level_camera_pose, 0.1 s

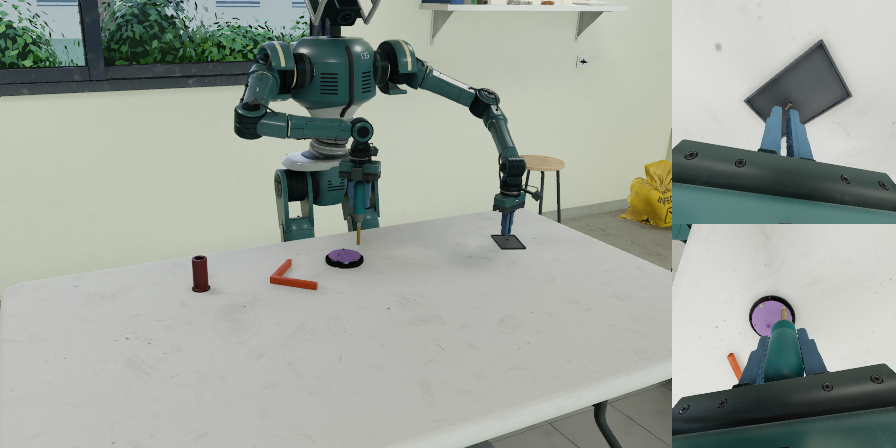R 74 555 1719, 0 100 0, 97 0 -25, 33. L 550 698 1888, 0 100 0, -73 0 -68, 8. Base. Camera 1491, 0 34 94, 100 -1 0
R518639680500600500597500475033 L638674722500600500427500432008 B500500500

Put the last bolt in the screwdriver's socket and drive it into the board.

R518639680500600500597500475015 L637674722500600500414500448009
